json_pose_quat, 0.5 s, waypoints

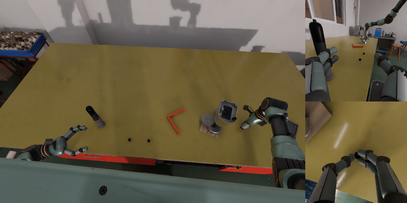R 482 -503 41, 0 0 -100, 60 -80 0, 6, tips 0 -11 146, 12 12 147, -12 12 147. L 296 363 141, 42 -91 3, -91 -42 0, 89, tips 0 54 146, 12 -53 147, -12 -52 147. Base. Camera 122 7 799, 54 5 -84, 10 -100 0
{"right": {"position": [0.482, -0.503, 0.041], "rotation": [0.000, 0.949, 0.314, 0.001], "gripper": 0.006, "thumb": [0.000, -0.011, 0.146], "index": [0.012, 0.012, 0.147], "middle": [-0.012, 0.012, 0.147]}, "left": {"position": [0.296, 0.363, 0.141], "rotation": [0.387, 0.587, -0.378, 0.602], "gripper": 0.089, "thumb": [0.000, 0.054, 0.146], "index": [0.012, -0.053, 0.147], "middle": [-0.012, -0.052, 0.147]}, "base": [0.000, 0.000, 0.000]}

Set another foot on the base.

{"right": {"position": [0.483, -0.503, 0.043], "rotation": [0.001, 0.948, 0.318, 0.001], "gripper": 0.000, "thumb": [0.000, -0.006, 0.143], "index": [0.012, 0.007, 0.145], "middle": [-0.012, 0.007, 0.145]}, "left": {"rotation": [0.388, 0.587, -0.377, 0.602], "gripper": 0.090, "middle": [-0.012, -0.053, 0.147]}}
